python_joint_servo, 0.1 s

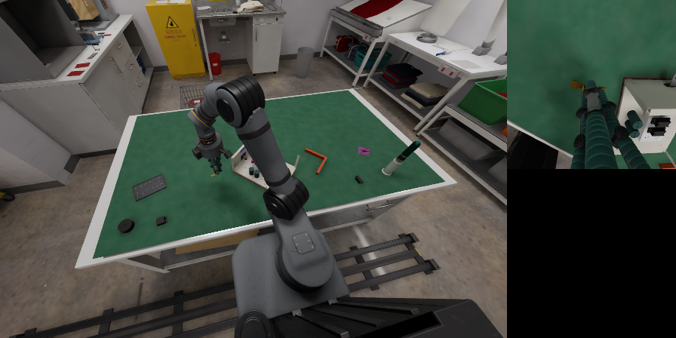R joints -4 -31 29 105 -14 54 -70, 514 216 101, 0 0 -100, 100 0 0, 10. Torso joints 681. Base. Camera 12 153 747, 58 -13 -80, -22 -98 0
arm.servo_j([-0.067, -0.540, 0.504, 1.832, -0.252, 0.934, -1.219])
arm.gripper.move(0.010)
torso.move(0.681)
base.move(0.000, 0.000, 0.000)

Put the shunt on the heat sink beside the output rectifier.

arm.servo_j([-0.057, -0.478, 0.428, 1.776, -0.310, 1.101, -1.140])
arm.gripper.move(0.007)
